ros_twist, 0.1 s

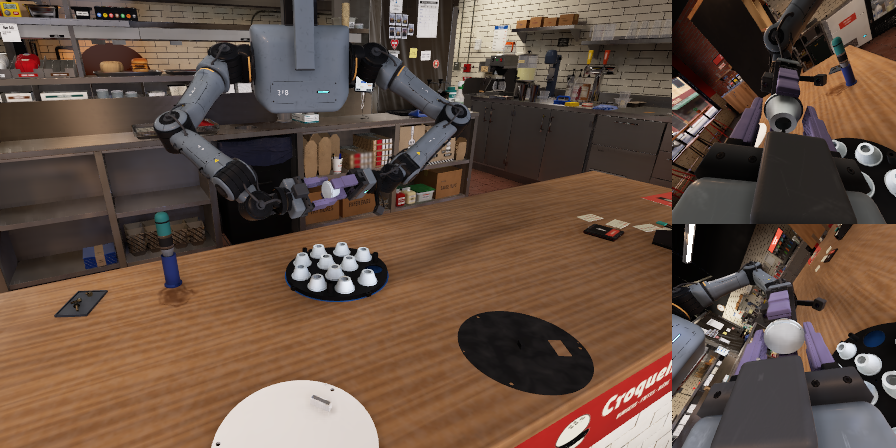R 460 -1 261, -37 93 0, 66 26 -71, 54. L 454 12 260, 38 -93 0, -66 -27 -71, 59. Base. Camera 1487 -199 597, -90 20 -38, 21 98 0

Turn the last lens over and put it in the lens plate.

right_twist: {linear: {x: 0.000, y: 0.000, z: 0.000}, angular: {x: 0.00, y: 0.00, z: 0.00}}
right_gripper: {position: 0.038}
left_twist: {linear: {x: 0.000, y: 0.000, z: 0.000}, angular: {x: 0.00, y: 0.00, z: 0.00}}
left_gripper: {position: 0.038}
cmd_vel: {linear: {x: 0.000, y: 0.000}, angular: {z: 0.00}}
